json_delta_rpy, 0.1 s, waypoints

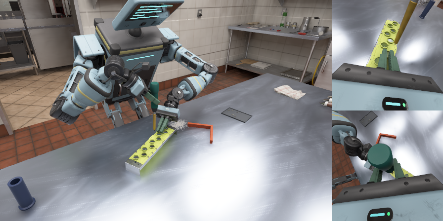R 524 -139 232, 25 65 -71, 93 -36 0, 29. L 520 -113 65, 44 -77 -45, -87 -50 0, 7. Base. Camera 1145 -542 601, -70 52 -49, 60 80 0

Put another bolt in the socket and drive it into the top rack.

{"right": {"position": {"x": -5.7, "y": -16.6, "z": -7.1}, "rotation": {"roll": 1.1, "pitch": -0.5, "yaw": -16.6}, "grip": 0.00}, "left": {"position": {"x": -1.0, "y": 0.1, "z": -5.8}, "rotation": {"roll": 0.1, "pitch": 1.0, "yaw": 0.4}, "grip": 0.08}, "base": {"forward": 0.1, "left": -0.3, "turn_left": 0.0}}
